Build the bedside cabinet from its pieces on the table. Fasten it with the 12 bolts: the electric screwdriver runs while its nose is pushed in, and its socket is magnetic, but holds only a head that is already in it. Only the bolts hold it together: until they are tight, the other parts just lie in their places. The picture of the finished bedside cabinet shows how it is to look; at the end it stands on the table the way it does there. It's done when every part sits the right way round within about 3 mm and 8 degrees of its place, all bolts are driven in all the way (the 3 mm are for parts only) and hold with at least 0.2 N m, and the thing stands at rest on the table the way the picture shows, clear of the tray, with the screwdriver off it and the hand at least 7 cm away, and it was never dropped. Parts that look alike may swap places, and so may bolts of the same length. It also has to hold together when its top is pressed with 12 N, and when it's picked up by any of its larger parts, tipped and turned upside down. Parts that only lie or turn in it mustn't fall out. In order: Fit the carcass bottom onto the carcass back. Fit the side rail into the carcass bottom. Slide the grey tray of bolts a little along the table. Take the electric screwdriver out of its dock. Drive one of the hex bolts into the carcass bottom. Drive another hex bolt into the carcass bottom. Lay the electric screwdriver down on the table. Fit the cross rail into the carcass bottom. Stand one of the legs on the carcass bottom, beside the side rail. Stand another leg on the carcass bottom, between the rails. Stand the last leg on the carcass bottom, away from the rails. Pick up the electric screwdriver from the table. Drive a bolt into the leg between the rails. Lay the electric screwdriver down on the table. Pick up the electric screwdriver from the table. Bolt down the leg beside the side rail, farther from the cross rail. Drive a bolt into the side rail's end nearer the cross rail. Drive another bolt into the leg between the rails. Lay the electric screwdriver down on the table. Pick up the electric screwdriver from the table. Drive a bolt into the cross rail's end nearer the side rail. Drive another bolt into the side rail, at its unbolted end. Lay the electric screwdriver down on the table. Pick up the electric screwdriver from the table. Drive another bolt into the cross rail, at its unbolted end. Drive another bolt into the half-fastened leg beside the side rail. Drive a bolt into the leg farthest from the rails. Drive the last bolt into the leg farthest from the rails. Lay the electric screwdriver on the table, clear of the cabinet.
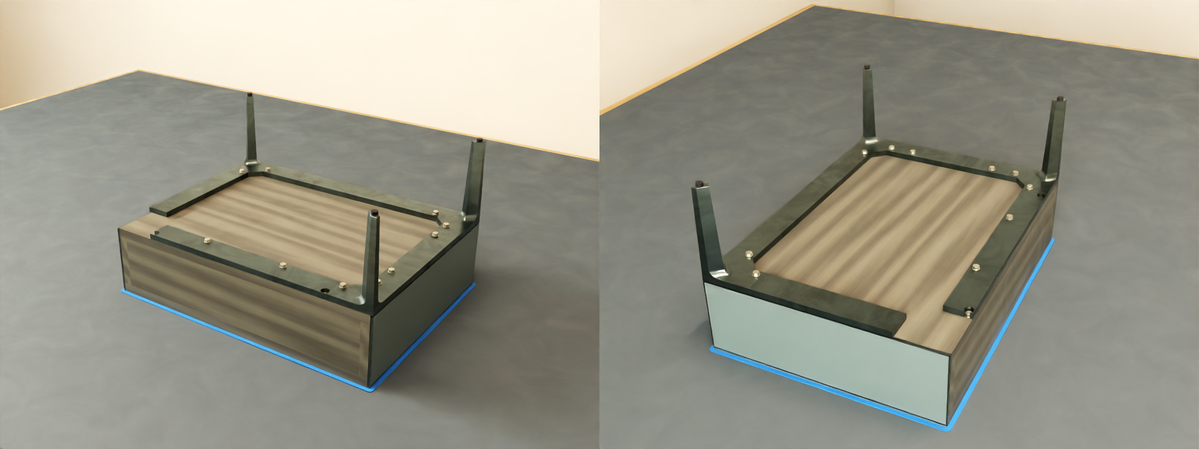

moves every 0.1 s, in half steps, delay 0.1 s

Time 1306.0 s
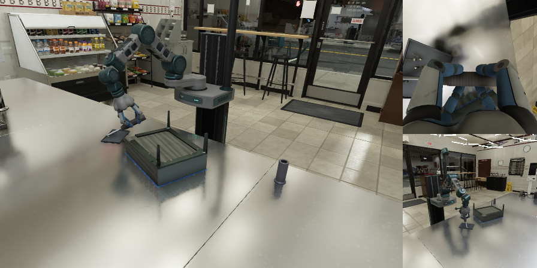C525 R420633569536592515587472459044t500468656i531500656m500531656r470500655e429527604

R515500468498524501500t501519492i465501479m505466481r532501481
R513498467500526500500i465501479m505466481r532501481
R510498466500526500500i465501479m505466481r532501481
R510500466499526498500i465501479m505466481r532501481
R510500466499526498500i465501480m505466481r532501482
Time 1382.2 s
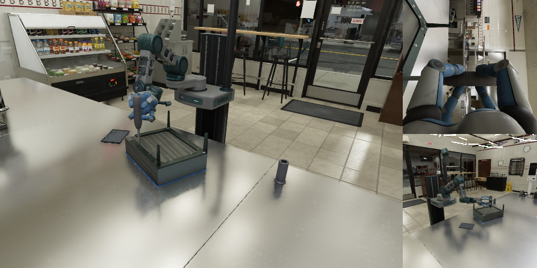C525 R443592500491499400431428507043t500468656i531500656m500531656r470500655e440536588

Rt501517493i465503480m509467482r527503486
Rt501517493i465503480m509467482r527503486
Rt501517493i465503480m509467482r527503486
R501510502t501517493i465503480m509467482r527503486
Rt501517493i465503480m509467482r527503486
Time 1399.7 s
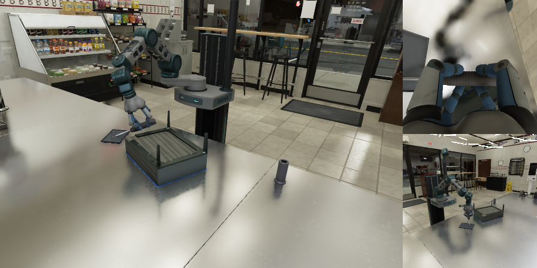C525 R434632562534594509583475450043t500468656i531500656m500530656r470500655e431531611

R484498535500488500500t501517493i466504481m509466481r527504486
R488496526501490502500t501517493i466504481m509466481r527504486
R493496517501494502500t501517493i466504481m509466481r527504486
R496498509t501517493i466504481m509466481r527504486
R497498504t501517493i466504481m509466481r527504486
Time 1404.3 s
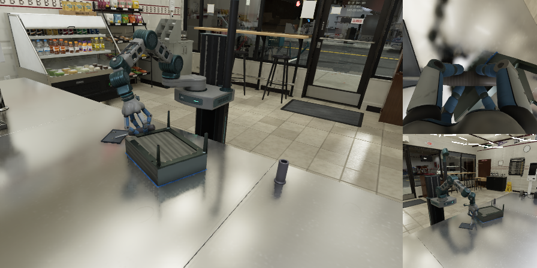C525 R436632545535594497560475424043t500468656i531500656m500530656r470500655e432533603

Rt501517493i466504481m509467481r526504487
Rt501517493i466504481m509467481r526504487
Rt501517493i466504481m509467481r526504487
Rt501517493i466504481m509467481r526504487
Rt501517493i466504481m509467481r526504487
Rt501517493i466504481m509467481r526504487
Rt501517493i466504481m509467481r526504487
Rt501517493i466504481m509467481r526504487
Rt501517493i466504481m509467481r526504487
Rt501517493i466504481m509467481r526504487
Rt501517493i466504481m509467481r526504487
Rt501517493i466504481m509467481r526504487
Rt501517493i466504481m509467481r526504487
Rt501517493i466504481m509467481r526504487
Rt501517493i466504481m509467481r526504487
R495500503t501517493i466504481m509467481r526504487
R486504507t501517493i466504481m509467481r526504487
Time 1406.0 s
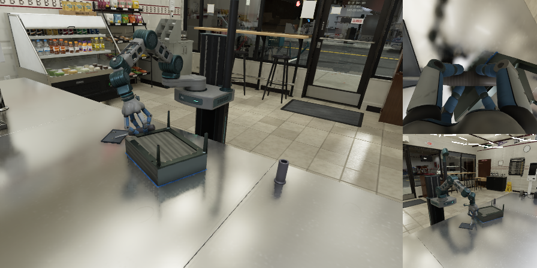C525 R436632546535593497560475424043t500468656i531500656m500530656r470500655e432533603

R482508509t501517493i466504481m509467481r526504487
R489512505t501517493i466504481m509467481r526504487
R498508501t501517493i466504481m509467481r526504487
R500502500501502502500t501517493i466504481m509467481r526504487
Rt501517493i466504481m509466481r526504487
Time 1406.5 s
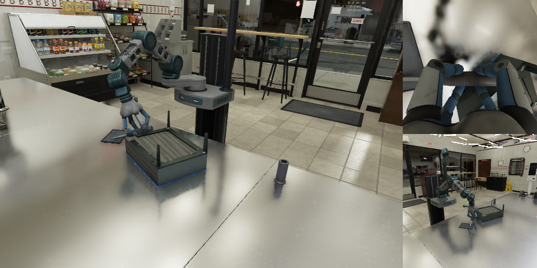C525 R433635547535594497560475424043t500468656i531500656m500530656r470500655e430534603

Rt501517493i466504481m509467481r526504487
Rt501517493i466504481m509467481r526504487
Rt501517493i466504481m509467481r526504487
Rt501517493i466504481m509467481r526504487
Rt501517493i466504481m509467481r526504487
Rt501517493i466504481m509467481r526504487
Rt501517493i466504481m509467481r526504487
Rt501517493i466504481m509467481r526504487
Rt501517493i466504481m509467481r526504487
Rt501517493i466504481m509467481r526504487
Rt501517493i466504481m509467481r526504487
Rt501517493i466504481m509467481r526504487
R496498500t501517493i466504481m509467481r526504487
R493498499t501517493i466504481m509467481r526504487
R493500499t501517493i466504481m509467481r526504487
R496500497t501517493i466504481m509467481r526504487
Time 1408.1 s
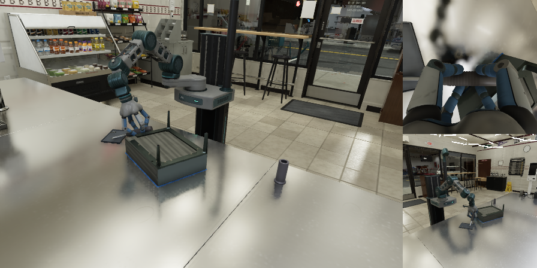C525 R432635547534594497560476423043t500468656i531500656m500530656r470500655e430534603

R496498497t501517493i466504481m509467481r526504487
R495498498t501517493i466504481m509467481r526504487
R491500500t501517493i466504481m509467481r526504487
R492500502t501517493i466504481m509467481r526504487
R492498502t501517493i466504481m509467481r526504487
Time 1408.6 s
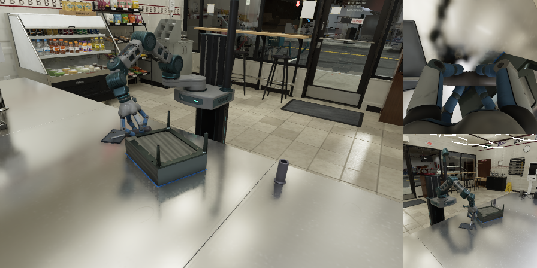C525 R431635546534594497560476423043t500468656i531500656m500530656r470500655e430535603

R495498503t501517493i466504481m509467481r526504487
Rt501517493i466504481m509467481r526504487
Rt501517493i466504481m509467481r526504487
Rt501517493i466504481m509467481r526504487
Rt501517493i466504481m509467481r526504487
Rt501517493i466504481m509467481r526504487
Rt501517493i466504481m509467481r526504487
Rt501517493i466504481m509467481r526504487
Rt501517493i466504480m509467481r526504487
Rt501517493i466504480m509467481r526504487
Rt501517493i466504481m509467481r526504487
Rt501517493i466504481m509467481r526504487
Rt501517493i466504481m509467481r526504487
R496500502t501517493i466504480m509467481r526504487
R492502502499498503500t501517493i466504480m509467481r526504487
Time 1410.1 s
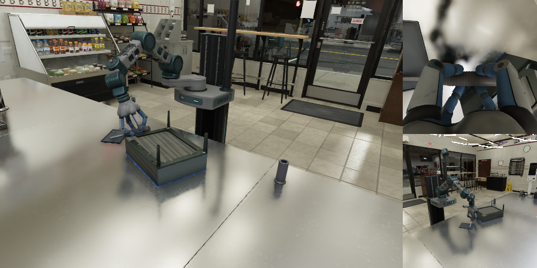C525 R430635547534594497560476423043t500468656i531500656m500530656r470500655e429535603

R492502502t501517492i466504480m509467481r526504487
Rt501517492i466504480m509467481r526504487
Rt501517493i466504480m509467481r526504487
Rt501517493i466504480m509467481r526504487
Rt501517493i466504480m509466481r526504487
Rt501517493i466504480m509467481r526504487
Rt501517493i466504480m509467481r526504487
Rt501517493i466504480m509466481r526504487
Rt501517493i466504480m509466481r526504487
Rt501517493i466504480m509466481r526504487
Rt501517493i466504480m509466481r526504487
Rt501517493i466504480m509466481r526504487
Rt501517493i466504480m509466481r526504487
R496498502t501517493i466504480m509466481r526504487
R492498502t501517493i466504480m509466481r526504487
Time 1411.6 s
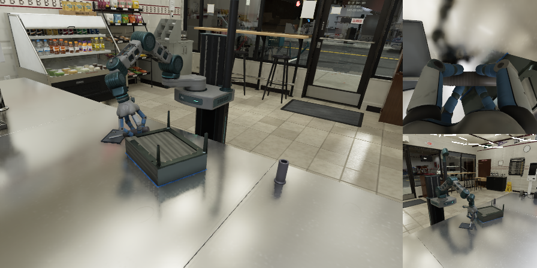C525 R428635547533594497561476424043t500468655i531500656m500530656r470500655e429535603

R490498503t501517493i466504480m509466481r526504487
R492498502t501517493i466504480m509466481r526504487
R494496501500500496500t501517493i466504480m509466481r526504487
R494492501499500494500t501517493i466504480m509466481r526504487
R496494500t501517493i466504480m509466481r526504487
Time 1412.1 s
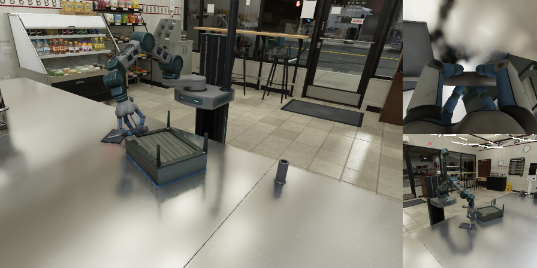C525 R426635547535594497560475424043t500468655i531500656m500530656r470500655e427536604

Rt501517493i466504480m509466481r526504487
Rt501517493i466504480m509466481r526504487
Rt501517493i466504480m509466481r526504487
Rt501517493i466504480m509466481r526504487
Rt501517493i466504480m509466481r526504487
Rt501517493i466504480m509466481r526504487
Rt501517493i466504480m509466481r526504487
Rt501517493i466504480m509466481r526504487
Rt501517493i466504480m509466481r526504487
Rt501517493i466504480m509466481r526504487
Rt501517493i466504480m509466481r526504487
Rt501516493i466504480m509466481r526504487
Rt501516493i466504480m509466481r526504487
R498498501t501516493i466504480m509466481r526504487
R497498499t501517493i466504480m509466481r526504487
R497500499502502499500t501517493i466504480m509466481r526504487
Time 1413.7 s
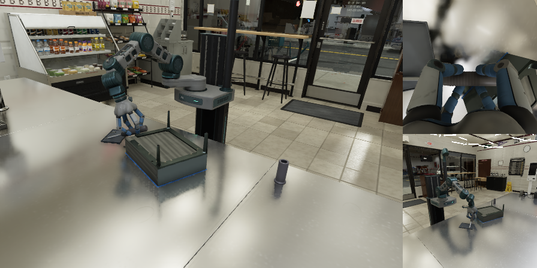C525 R426634547535593497560475424043t500468655i531500655m500530656r470500655e427536604

Rt501517493i466504480m509466481r526504487
Rt501516493i466504480m509466481r526504487
R498498501t501516493i466504480m509466481r526504487
Rt501516493i466504480m509466481r526504487
Rt501516493i466504480m509466481r526504487
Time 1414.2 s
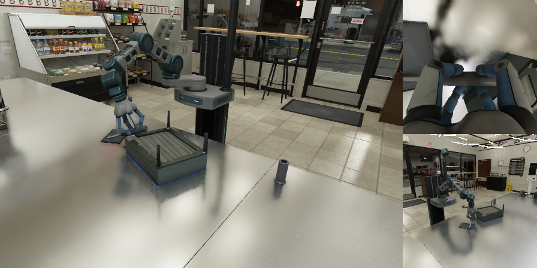C525 R426634547535593497560475424043t500468655i531500656m500530656r470500655e427537603

Rt501516493i466504480m509466481r526504487
Rt501516493i466504480m509466481r526504487
Rt501516493i466504480m509466481r526504487
Rt501516493i466504480m509466481r526504487
Rt501516493i466504480m509466481r526504487
Rt501516493i466504480m509466481r526504487
Rt501516494i466504481m509466481r526504487
Rt501516494i466504481m509466481r526504487
Rt501516493i466504480m509466481r526504487
Rt501516493i466504480m509466481r526504487
R498498501505498497500t501516493i466504480m509466481r526504487
R497498499513496498500t501516493i466504480m509466481r526504487
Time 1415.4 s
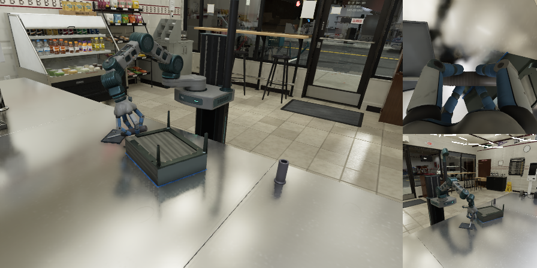C525 R426634547536593499560476424043t500468655i531500656m500530656r470500655e426537603

R496500497515494499500t501516494i466504480m509466481r526504487
R496502497514494497500t501516493i466504480m509466480r526504487
R496500497514494497500t501516493i466504480m509466480r526504487
R496500497513494498500t501516493i465504480m509466480r526504487
Rt501516494i465504480m509466481r526504487
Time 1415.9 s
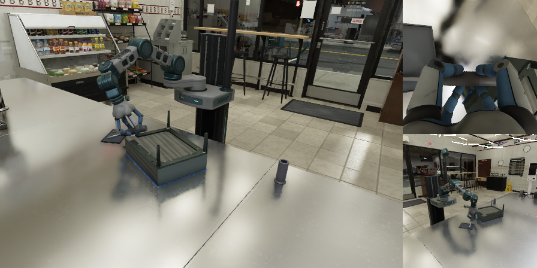C525 R426634547537592512563484424043t500468655i531500656m500530656r470500655e426543596

R498500501503498501500t501516494i466504480m509466481r526504487
Rt501516493i466504480m509466480r526504487
Rt501516493i465504480m509466480r526504487
Rt501516493i465504480m509466480r526504487
Rt501516494i465504480m509466481r526504487
Rt501516494i465504480m509466481r526504487
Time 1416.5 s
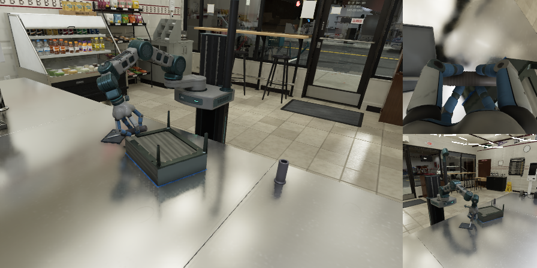C525 R426634547537592514564486424043t500468655i531500656m500530656r470500655e427545594

Rt501516494i465504480m509466481r526504487
Rt501516493i465504480m509466480r526504487
Rt501516493i465504480m509466480r526504487
Rt501516493i465504480m509466480r526504487
Rt501516494i465504480m509466481r526504487
Rt501516494i465504480m509466481r526504487
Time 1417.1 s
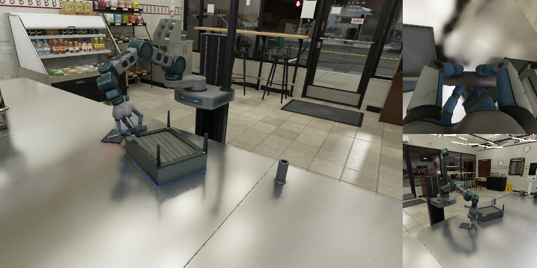C525 R426634547537592514564486424043t500468655i531500656m500530656r470500655e427545594

R499500503t501516493i465504480m509466480r526504487
R500500504497500499500t501516493i465504480m509466480r526504487
R500498504491502500500t501516493i465504480m509466480r526504487
R500496504485506501500t501516494i465504480m509466481r526504487
R500496504480508501500t501516494i465504480m509466481r526504487
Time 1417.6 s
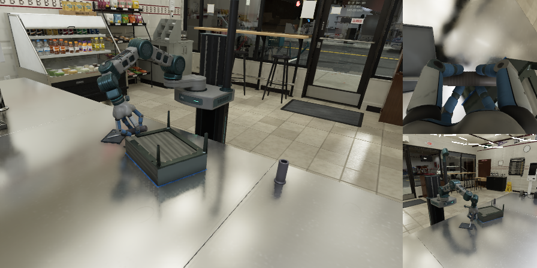C525 R426634547536593510563484424043t500468655i531500656m500530656r470500655e427541598

R500498504480508501500t501516494i465504480m509466481r526504487
R499498503480508501500t501516493i465504480m509466480r526504487
R499496503480506501500t501516493i465504480m509466480r526504487
Rt501516493i465504480m509466480r526504487
R500498500496502500500t501516494i465504480m509466481r526504487
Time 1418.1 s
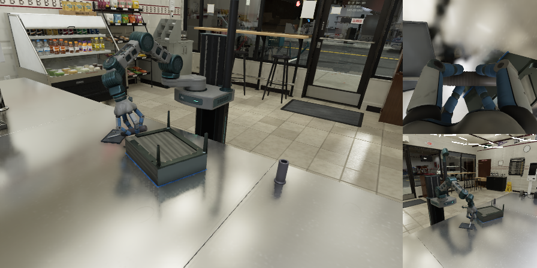C525 R426634547535593493559472424043t500468655i531500656m500530656r470500655e426535606

Rt501516494i465504480m509466481r526504487
Rt501516494i465504480m509466481r526504487
Rt501516493i465504480m509466480r526504487
Rt501516493i465504480m509466480r526504487
Rt501516493i465504480m509466480r526504487
Rt501516494i465504480m509466481r526504487
Rt501516494i465504480m509466481r526504487
Rt501516494i465504480m509466481r526504487
Rt501516493i465504480m509466480r526504487
Rt501516493i465504480m509466480r526504487
Rt501516493i465504480m509466480r526504487
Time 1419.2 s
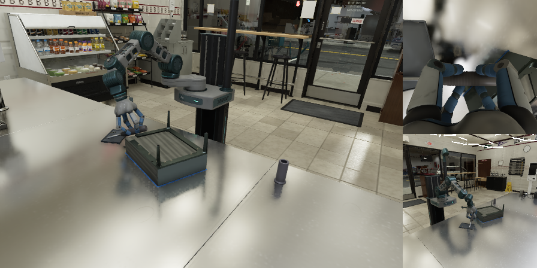C525 R426634547535593491558471424043t500468655i531500656m500530656r470500655e426534607

R499498498t501516494i465504480m509466481r526504487
Rt501516494i465504480m509466481r526504487
R499498498493500499500t501516494i465504480m509466481r526504487
R498498501487504500500t501516493i465504480m509466480r526504487
R499498503482508500500t501516493i465504480m509466480r526504487e496488533
R499498503480508501500t501516494i465504480m509466481r526504487
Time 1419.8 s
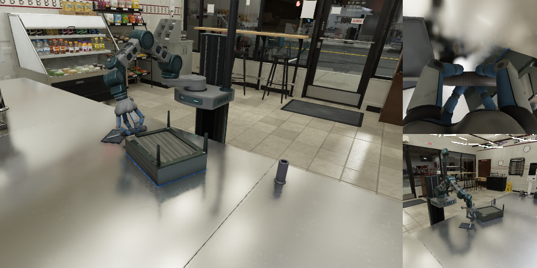C525 R426634547534592482556465425043t500468655i531500656m500530656r470500655e426533610

R500498504480508501500t501516494i465504480m509466481r526504487
R500498504480508501500t501516494i465504480m509466481r526504487
R500498504485504501500t501516493i465504480m509466480r526504487
Rt501516493i465504480m509466480r526504487
Rt501516494i465504480m509466481r526504487
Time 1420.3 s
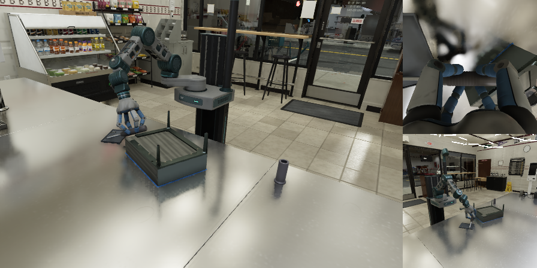C525 R426634547531589468553455428043t500468655i531500656m500530656r470500655e426530616

Rt501516494i465504480m509466481r526504487
R500498500t501516494i465504480m509466481r526504487
Rt501516493i465504480m509466480r526504487
Rt501516493i465504480m509466480r526504487
Rt501516494i465504480m509466481r526504487
Rt501516494i465504480m509466481r526504487
Rt501516494i465504480m509466481r526504487
Rt501516493i465504480m509466480r526504487
Rt501516493i465504480m509466480r526504487
Rt501516494i465504480m509466481r526504487
R502496499500502500500t501516494i465504480m509466481r526504487
R506492499t501516494i465504480m509466481r526504487
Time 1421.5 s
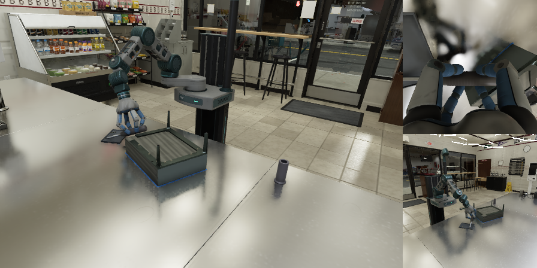C525 R426634547531589468553455428043t500468655i531500656m500530656r470500655e426530617

R509488500t501516493i465504480m509466480r526504487
R512486501t501516493i465504480m509466480r526504487
R515482504501500502500t501516493i465504480m509466480r526504487
R519482506500500504500t501516494i465504480m509466481r526504487
R521484507500500504500t501516494i465504480m509466481r526504487
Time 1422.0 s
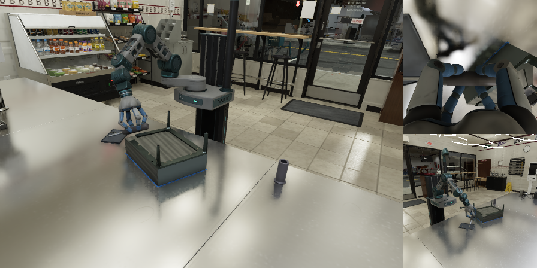C525 R429631547531590468553456427043t500468655i531500656m500530656r470500655e428527618

R521490505500500504500t501516494i465504480m509466481r526504487
R515494504t501516493i465504480m509466480r526504487
R511496504501500502500t501516494i465504480m509466481r526504488
R504496503501500502500t501516494i465504480m509466481r526504488
Rt501516494i465504480m509466481r526504487
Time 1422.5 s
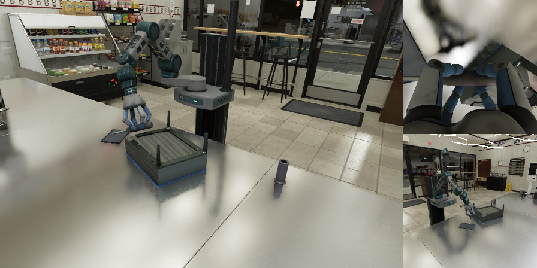C525 R433629548528590468554458427043t500468655i531500656m500530656r470500655e432524619

Rt501516494i465504480m509466481r526504487
Rt501516494i465504480m509466481r526504487
Rt501516494i465504480m509466481r526504487
Rt501516493i465504480m509466481r526504487
Rt501517493i465504480m509466481r526504487
Rt501516493i465504480m509466481r526504487
Rt501516494i465504480m509466481r526504487
Rt501516494i465504480m509466481r526504487
Rt501516493i465504480m509466481r526504487
Rt501517493i465504480m509466481r526504487
Rt501517493i465504480m509466481r526504487
Rt501516493i465504480m509466481r526504487
Rt501516493i465504480m509466481r526504487
Rt501516493i465504480m509466481r526504487
Rt501516494i465504480m508466481r526504487
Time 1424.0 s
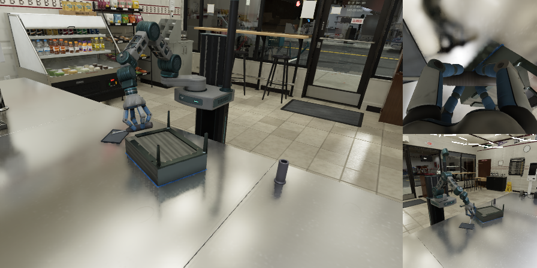C525 R433629548528591468554458427043t500468656i531500656m500530656r470500655e432523619

Rt501516494i465504480m508466481r526504487
Rt501516494i465504480m508466481r526504487
Rt501517493i465504480m508466481r526504487
Rt501517493i465504480m508466481r526504487
Rt501517493i465504480m508466481r526504487
Rt501516493i465504480m508466481r526504487
R502496499t501516493i465504480m508466481r526504487
R507488496497502499500t501517493i465504480m508466481r526504487
R515478490496506497500t501516493i465504480m508466481r526504487
R527462482493510495500t501516493i465504480m508466481r526504487
R538448472488514490500t501516493i465504480m508466481r526504487
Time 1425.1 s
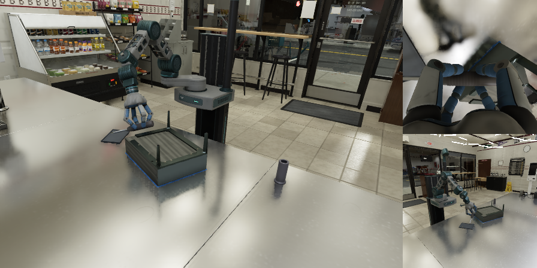C525 R435626547528590465551456426043t500468655i530500656m500530656r470500655e433522620

R546436466485520487500t501516494i465504480m508466481r526504487
R552432461483522484500t501516494i465504480m508466481r526504487
R556430455482522482500t501516494i465504480m508466481r526504487
R556432452481524480500t501517493i465504480m508466481r526504487
R559436453480524478500t501517493i465504480m508466481r526504487
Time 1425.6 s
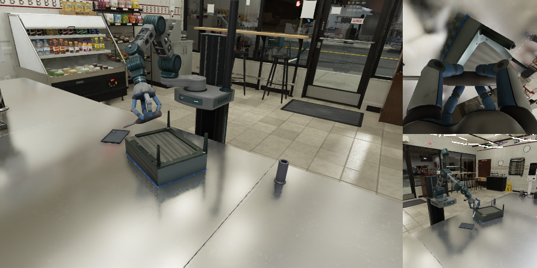C525 R448609535531579447530439426043t500468656i531500656m500530656r470500655e440516624

R561440452479524477500t501517493i465504480m508466481r526504487
R564444448479522475500t501517493i465504480m508466481r527504487
R566448449479522475500t501517493i465504480m508466481r527504487
R568452453478522473500t501517493i465504480m508466481r527504487
R570454452477520471500t501517493i465504480m508466481r527504487
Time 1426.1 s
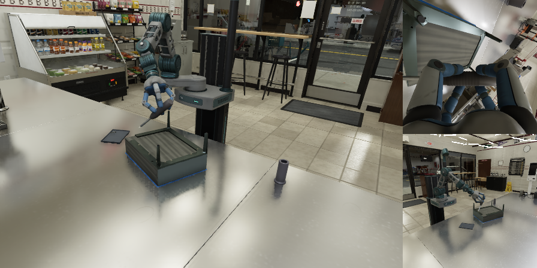C525 R465594521533560427499423437043t500468656i530500656m500530656r470500655e448512625

R568460448478520469500t501517493i465504480m508466481r527504487
R571464445478520469500t501517493i465504480m508466481r527504486e531510467
R571470445477518467500t501517493i465504480m508466481r527504486
R571476445476516465500t501517493i465504480m508466481r527504486
R570488438475516463500t501517493i465504480m508466481r527504487
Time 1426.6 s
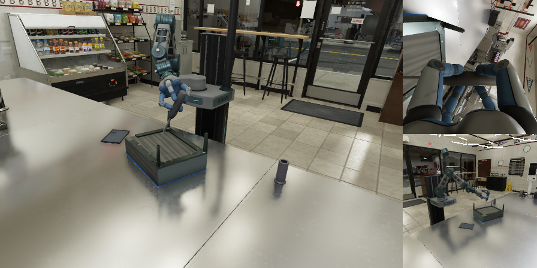C525 R485583504532529410461417459043t500468656i530500656m500530656r470500655e458514614

R567494438475514463500t501517493i465504480m508466481r527504487
R560500446477512467500t501517493i465504480m508466481r527504486
R553506454481510471500t501517493i465504480m508466481r527504486
R542514463485506478500t501517493i465504480m508466481r527504486
R530514474488504486500t501517493i465504480m508466481r527504486
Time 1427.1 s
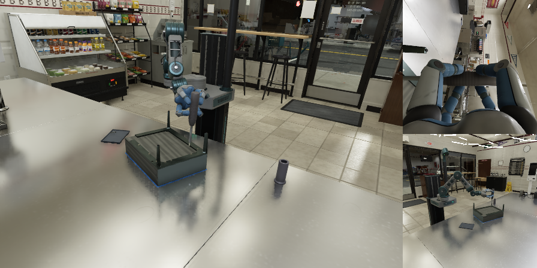C525 R501583490528503404435427479043t500468656i530500656m500530656r470500655e471524595

R513512487494504492500t501517493i465504480m508466481r527504486
R507508496t501517493i465504480m508466481r527504486
Rt501517493i465504480m508466481r527504486
Rt501517493i465504480m508466481r527504486
Rt501517493i465504480m508466481r527504486
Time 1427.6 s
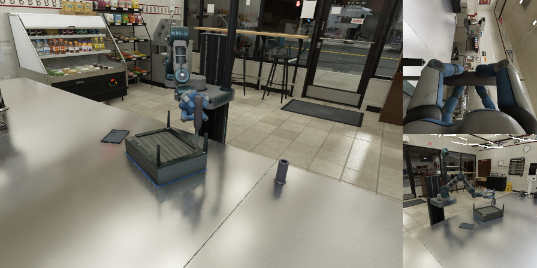C525 R503585488526499403433428482043t500468656i530500656m500530656r470500655e475527591

Rt501517493i465504480m508466481r527504486
Rt501517493i465504480m508466481r527504486
Rt501517493i465504480m508466481r527504486
Rt501517493i465504480m508466481r527504486
R500498500t501517493i465504480m508466481r527504486
Rt501517493i465504480m508466481r527504486
Rt501517493i465504480m508466481r527504486
Rt501517493i465504480m508466481r527504486
Rt501517493i465504480m508466481r527504486
Rt501517493i465504480m508466481r527504486
Rt501517493i466504480m508466481r527504486
R501502502t501517493i466504480m508466481r527504486
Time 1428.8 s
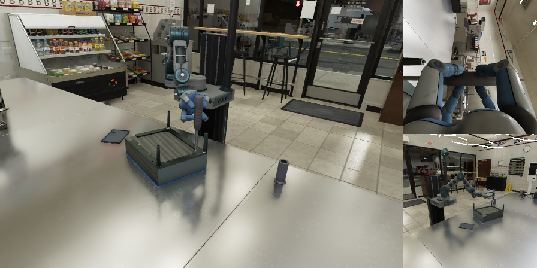C525 R503585488526499403433428482043t500468656i530500656m500530656r470500655e475526591

R502506504t501517493i465504480m508466481r527504486
R502506504t501517493i465504480m508466481r527504486
R501506502t501517493i466504480m508466481r527504486
R501508502t501517493i466504480m508466481r527504486
R503508501t501517493i466504480m508466481r527504486
